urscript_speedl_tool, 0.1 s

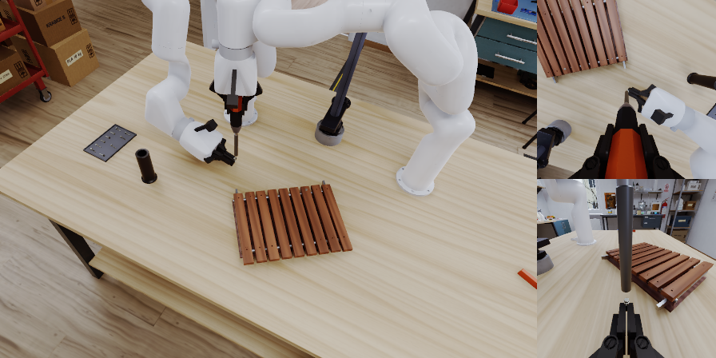R -65 811 726, 87 28 -41, -42 0 -91, 2. L -39 589 715, 1 100 0, -100 1 2, 30. Camera 887, 6 78 62, 100 -8 0

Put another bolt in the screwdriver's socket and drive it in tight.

speedl(in_tool([0.000, 0.000, 0.000, 0.00, 0.00, 0.00]), a=5) # right
rq_move(255) # right
speedl(in_tool([0.000, 0.000, 0.000, 0.00, 0.00, 0.00]), a=5) # left
rq_move(255) # left
